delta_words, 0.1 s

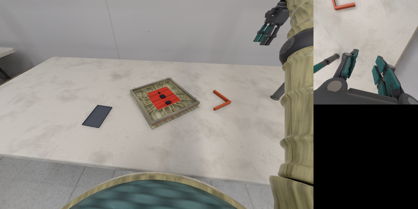R 632 213 765, -5 100 0, 1 0 100, 50. Base. Head 6 44. Camera 1258, 0 70 71, 100 0 0

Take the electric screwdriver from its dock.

R right 3 up 1 near 2 B500500500
